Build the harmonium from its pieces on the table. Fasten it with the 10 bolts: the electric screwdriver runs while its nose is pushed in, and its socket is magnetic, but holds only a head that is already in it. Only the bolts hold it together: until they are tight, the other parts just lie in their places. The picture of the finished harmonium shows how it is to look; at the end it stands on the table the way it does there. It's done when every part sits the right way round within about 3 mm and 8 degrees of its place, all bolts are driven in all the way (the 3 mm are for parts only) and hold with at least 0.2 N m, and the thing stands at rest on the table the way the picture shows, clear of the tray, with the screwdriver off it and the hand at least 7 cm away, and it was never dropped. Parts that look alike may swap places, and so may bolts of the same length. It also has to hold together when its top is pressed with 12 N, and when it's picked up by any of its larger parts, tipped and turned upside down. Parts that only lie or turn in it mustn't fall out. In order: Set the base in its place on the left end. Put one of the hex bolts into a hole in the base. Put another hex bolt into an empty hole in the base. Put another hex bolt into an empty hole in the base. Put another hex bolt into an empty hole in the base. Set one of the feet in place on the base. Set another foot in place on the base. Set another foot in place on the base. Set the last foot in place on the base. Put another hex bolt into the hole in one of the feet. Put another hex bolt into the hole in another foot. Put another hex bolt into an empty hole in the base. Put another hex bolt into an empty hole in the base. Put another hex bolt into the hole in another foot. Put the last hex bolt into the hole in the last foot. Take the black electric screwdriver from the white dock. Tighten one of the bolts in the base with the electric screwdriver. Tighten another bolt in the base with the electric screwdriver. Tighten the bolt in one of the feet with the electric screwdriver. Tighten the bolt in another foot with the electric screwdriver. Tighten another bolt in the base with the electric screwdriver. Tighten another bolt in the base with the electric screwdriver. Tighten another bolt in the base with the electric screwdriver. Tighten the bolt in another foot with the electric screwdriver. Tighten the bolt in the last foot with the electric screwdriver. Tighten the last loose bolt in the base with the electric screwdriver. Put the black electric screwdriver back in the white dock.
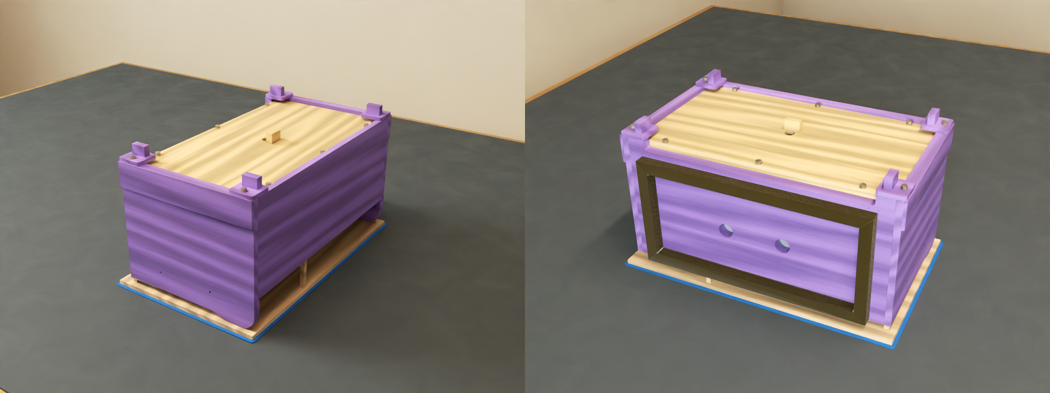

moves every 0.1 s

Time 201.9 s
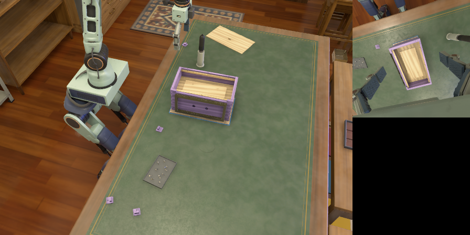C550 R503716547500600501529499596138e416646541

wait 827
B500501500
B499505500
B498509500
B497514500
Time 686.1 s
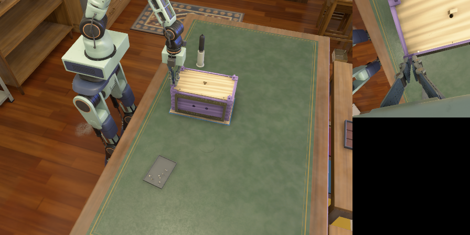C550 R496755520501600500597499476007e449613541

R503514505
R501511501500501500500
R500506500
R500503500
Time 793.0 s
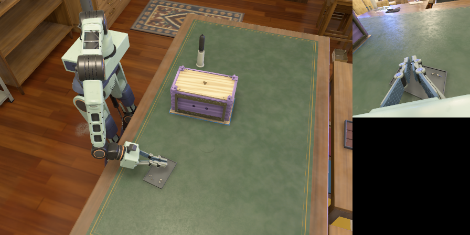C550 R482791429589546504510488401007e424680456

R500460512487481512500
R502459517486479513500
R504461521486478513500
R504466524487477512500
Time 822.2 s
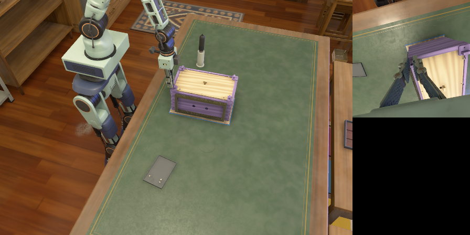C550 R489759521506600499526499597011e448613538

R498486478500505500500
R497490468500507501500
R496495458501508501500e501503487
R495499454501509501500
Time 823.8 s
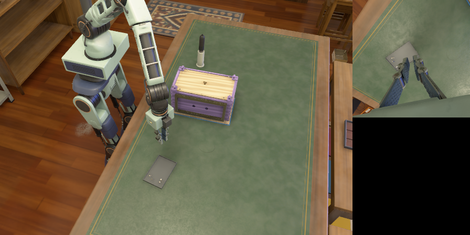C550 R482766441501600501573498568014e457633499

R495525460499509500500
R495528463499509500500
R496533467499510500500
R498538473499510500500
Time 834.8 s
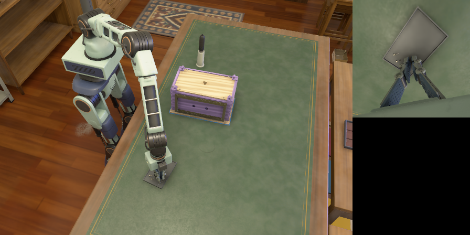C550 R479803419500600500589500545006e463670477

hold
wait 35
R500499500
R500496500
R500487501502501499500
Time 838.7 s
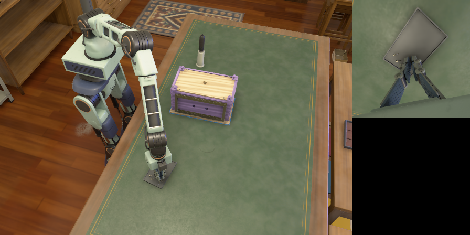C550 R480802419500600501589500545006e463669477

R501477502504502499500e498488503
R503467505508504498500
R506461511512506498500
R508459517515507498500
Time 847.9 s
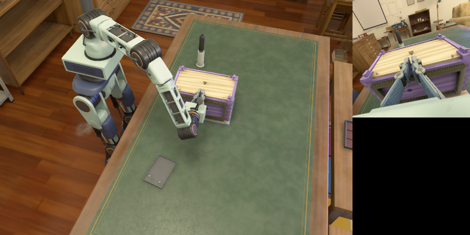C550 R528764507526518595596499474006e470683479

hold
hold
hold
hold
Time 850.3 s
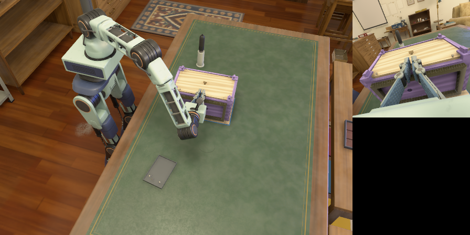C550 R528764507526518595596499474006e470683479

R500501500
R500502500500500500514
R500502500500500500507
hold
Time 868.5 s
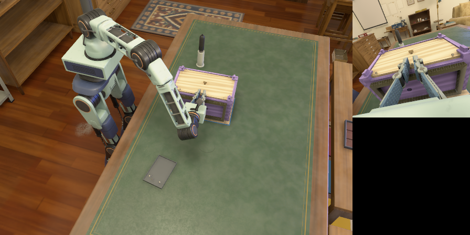C550 R528765507526518595596499474013e470684479

R498494496499500501500
R495491491498500501500
R491489483496500502500
R486490474492500504500
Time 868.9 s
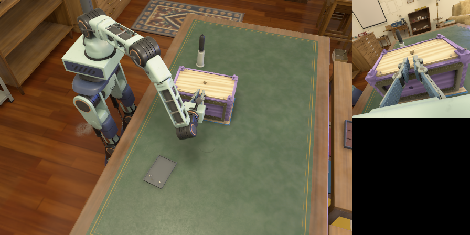C550 R525761503526522594596500474013e468679478

R484492466489501505500
R482495460486501506500
R480497455485501507500e494480502
R478499454485501508500
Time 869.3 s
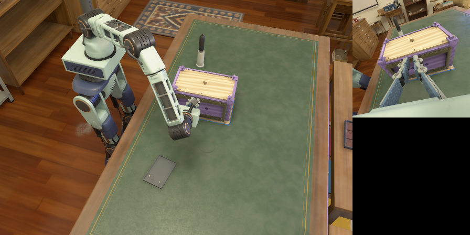C550 R518759486525542587596503471013e464669478

R478502454484502508500
R478505454484502507500
R478507454484502507500
R477509453484502507500
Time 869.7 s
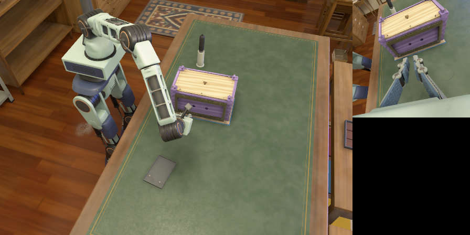C550 R509760468522562576595506468013e461664478

R476510455485502507500
R477512454484503507500
R478514455484503506500
R478515456484503506500
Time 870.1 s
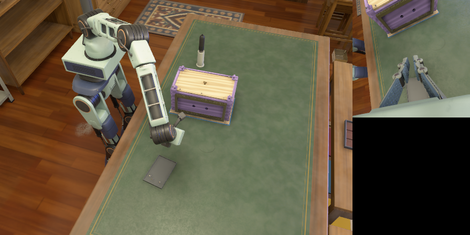C550 R497766446517581556592507462013e459663477

R478517457484503506500
R478519458483503506500
R478523460483503506500e506503503
R480528464483503505500
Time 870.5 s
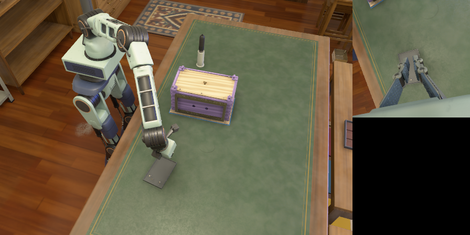C550 R488774427511593534590505456013e460664476

R484533468484503505500
R489537475485503505500
R494539482487503504500
R497535491490502503500
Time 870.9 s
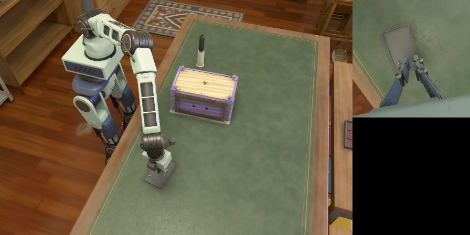C550 R482790415505599513587501451013e463670477

R498529496493502502500
R499519500
R500511501
hold
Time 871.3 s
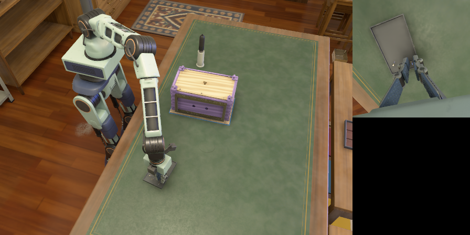C550 R481799414504600507586500450013e465675477

hold
hold
hold
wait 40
R500501500
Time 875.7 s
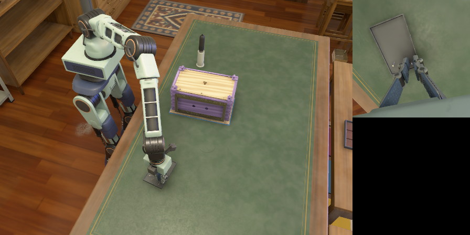C550 R482799414504600506586500450013e465675477

R499503501500498500500
R499505502500497500500
R499506502
R499507502500499500500
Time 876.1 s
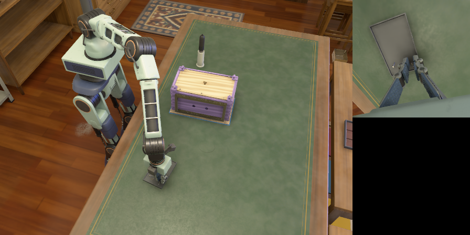C550 R481801415504600507588500452013e465676477

R499505501
R499503500
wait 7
R500501500
R500502500
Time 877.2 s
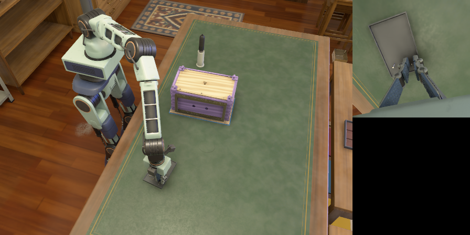C550 R481803415504600507588500452013e465677476

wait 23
R500501499
hold
hold
R499501500500500500487
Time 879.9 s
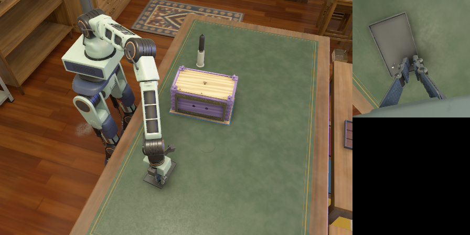C550 R481803415504600507588500452013e465677476

hold
hold
hold
hold
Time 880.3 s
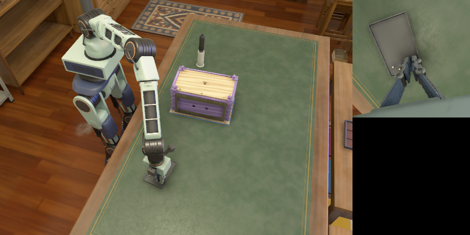C550 R481803415504600507588500453006e465677476

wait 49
R500498500
R500494500
R500485501499497501500
R500476503498493503500
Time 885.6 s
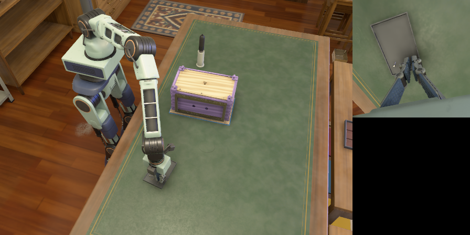C550 R481800415503600506589500454006e465674477

R502467506498487506500
R504460510498482509500
R507458517499478511500
R509460523499475513500
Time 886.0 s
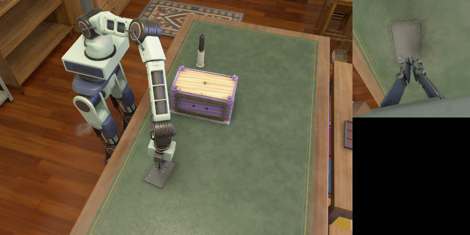C550 R482783420491600502597509478006e470662487

R511463528500473514500e522480541
R513466534501472514500
R514471537501472515500
R513475539501472515500
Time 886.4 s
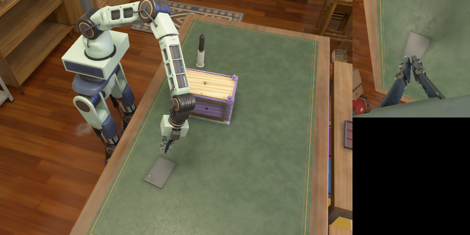C550 R487768435472596493594529520006e479652506

R514480538502473515500
R514482538502473515500
R513485537501473515500
R513487536501473515500
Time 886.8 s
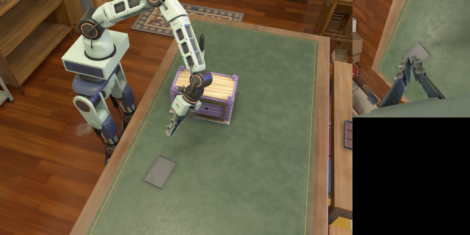C550 R493760452457588480569547555006e483648525

R514488536501473515500
R514489537500474515500
R515491539499474516500
R516493538499474516500
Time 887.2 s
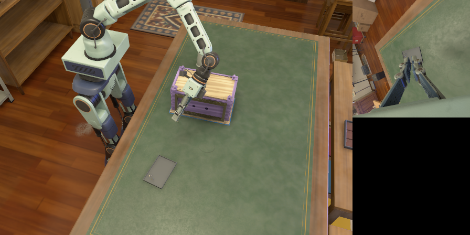C550 R498755468451577460529558576006e485647544

R516494537499474515500
R515495535499474515500
R515496534498474516500e496508543
R515497533496474515500
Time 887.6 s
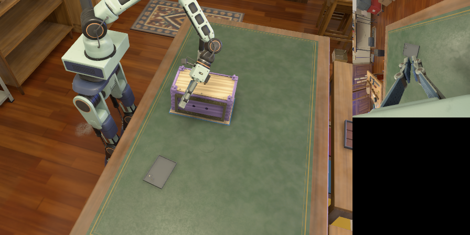C550 R505753484454565439483561577006e484648562

R514496533496474515500
R513496533496475515500
R513498534495475515500
R514500536494475515500
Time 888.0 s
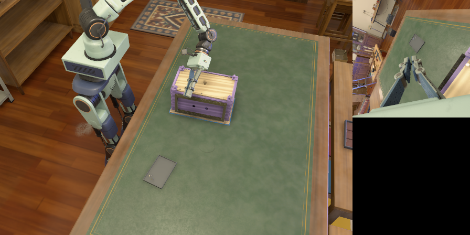C550 R511751498470551419442557558006e479651580

R515500536493475514500
R517500535493474514500
R516500534492475514500
R515500535492475514500
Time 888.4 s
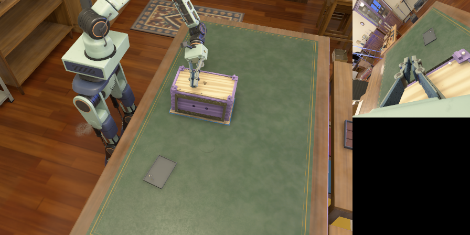C550 R517751514494537407414545524006e472655595

R515501536491475513500
R516501536490475512500
R518502538489475512500
R520504541489475512500
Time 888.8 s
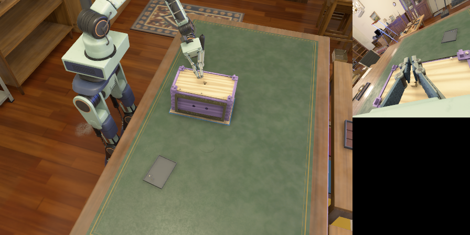C550 R525751530525524406405527482006e462661608

R518508541488475511500
R515512540488476511500
R513514533489479509500
R512515524491484507500
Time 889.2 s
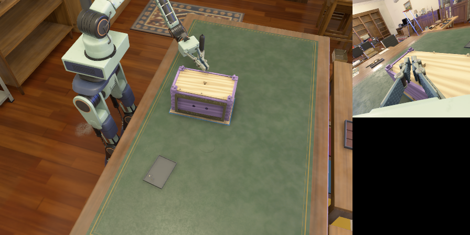C550 R532756547553515416415506447006e454670618

R507515514495490504500
R503514508498495502500e495516507
R501510503
R500506501
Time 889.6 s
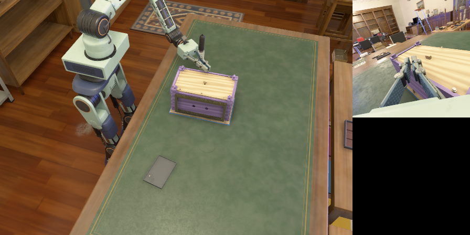C550 R534761551560512421421500439006e452677621

hold
R500501499
hold
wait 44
R500501500
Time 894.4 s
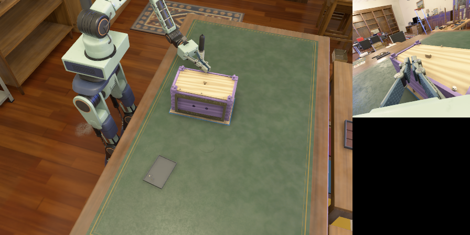C550 R534762551560513421421500439006e452677621

R500502500
R501503500
hold
R500502499
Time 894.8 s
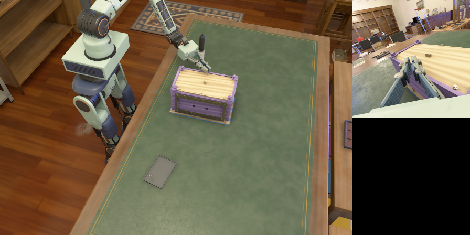C550 R534763551560513421420500439006e452678621

R500502499
R500502500
hold
R501501500
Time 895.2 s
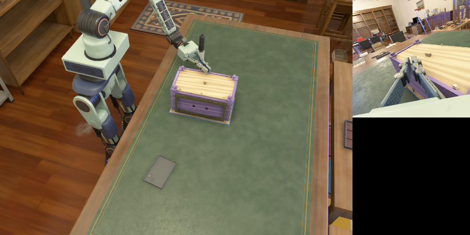C550 R534763551560513421420500439006e452679621

hold
R501501501
hold
R500501501
R499501501
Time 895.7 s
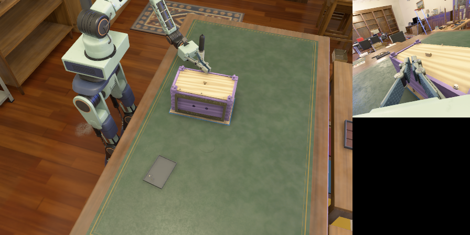C550 R535763551560512421420500439006e453679621

hold
R499501500
R499501499
R499501498
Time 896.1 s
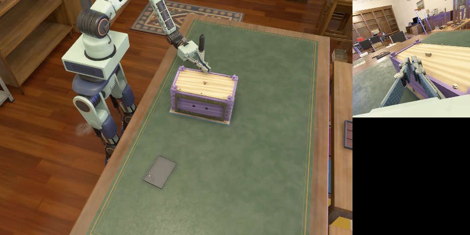C550 R534763551560512421421500439006e452679621

R500500498
R501500499
hold
R501501500
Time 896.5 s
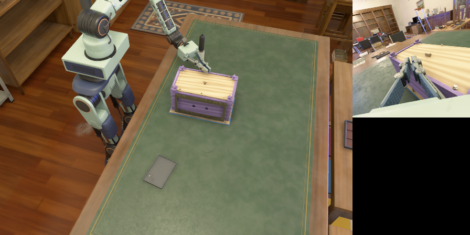C550 R534764550560513421421500439006e453679621

hold
R500502501
hold
hold
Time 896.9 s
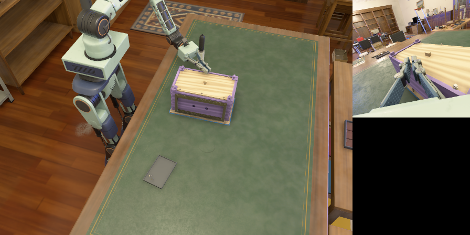C550 R534764550560513421420500439006e453679621

hold
hold
hold
hold
